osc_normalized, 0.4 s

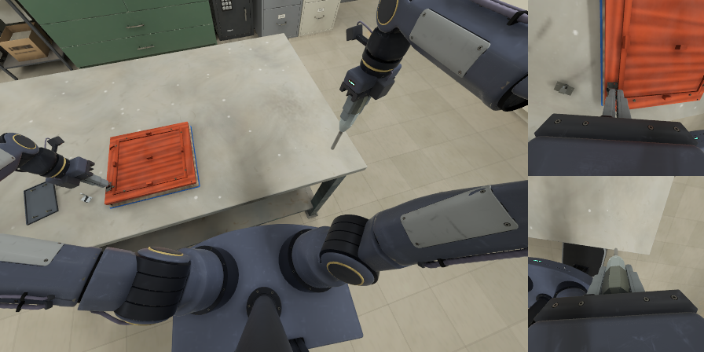R 373 -291 307, 0 1 -100, 37 -93 -1, 34. L 405 485 71, 3 -26 -96, 8 -96 26, 2. Base. Camera 34 -10 687, 45 -7 -89, -16 -99 0

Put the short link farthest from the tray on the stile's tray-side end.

[0.001, -0.002, -0.001, 0.000, 0.000, 0.000, 0.98, 0.005, -0.035, -0.007, 0.270, 0.022, 0.007, 0.99, 0.000, 0.000, 0.000]
